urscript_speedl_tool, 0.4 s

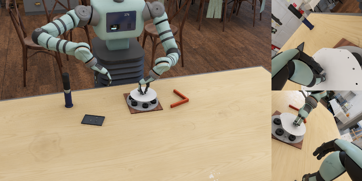R -162 858 1438, 0 100 -1, 97 0 -24, 46, tips 13 10 105, 20 69 105, 6 69 105. L 63 976 1535, -2 100 0, 96 2 27, 3, tips 12 -31 104, 18 -47 105, 3 -47 105. Base. Camera 1050, 1 53 85, 100 -2 0

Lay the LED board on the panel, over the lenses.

speedl(in_tool([0.000, 0.000, 0.000, 0.00, 0.00, 0.00]), a=5) # right
rq_move(108) # right
set_thumb([0.000, 0.000, 0.000]) # right
set_index([0.000, 0.000, 0.000]) # right
set_middle([0.000, 0.000, 0.000]) # right
speedl(in_tool([0.016, -0.008, 0.040, 0.00, -0.01, 0.06]), a=5) # left
rq_move(255) # left
set_thumb([0.000, 0.000, 0.000]) # left
set_index([0.000, 0.000, 0.000]) # left
set_middle([0.000, 0.000, 0.000]) # left
set_base([0.000, 0.000, 0.000])
